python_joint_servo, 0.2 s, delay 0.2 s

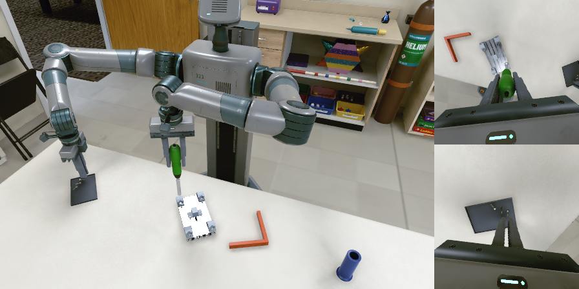R joints 110 67 -123 114 -89 73 113, 511 -418 45, -1 0 -100, -93 -38 1, 8. L joints 104 19 -84 108 -74 95 -64, 507 10 238, 0 0 -100, 43 -90 0, 36. Torso joints 600. Base. Camera 1135 379 889, -73 -27 -63, -35 94 1
right.servo_j([1.914, 1.168, -2.150, 1.996, -1.553, 1.279, 1.973])
right.gripper.move(0.008)
left.servo_j([1.816, 0.329, -1.474, 1.884, -1.300, 1.658, -1.120])
left.gripper.move(0.036)
torso.move(0.600)
base.move(0.000, 0.000, 0.000)

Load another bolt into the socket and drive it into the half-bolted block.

right.servo_j([1.897, 1.167, -2.155, 1.994, -1.573, 1.269, 1.995])
right.gripper.move(0.009)
left.servo_j([1.817, 0.330, -1.473, 1.884, -1.299, 1.658, -1.120])
left.gripper.move(0.026)
